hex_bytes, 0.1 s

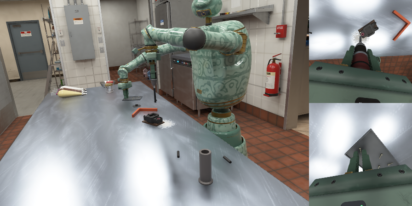R -265 458 1779, 0 100 0, 63 0 78, 10. L -23 200 1181, -1 100 0, 0 0 100, 34. Base. Camera 480, -2 28 96, 100 8 0

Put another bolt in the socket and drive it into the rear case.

80E7FD80D800800800D0E800800800800800800C92800800800
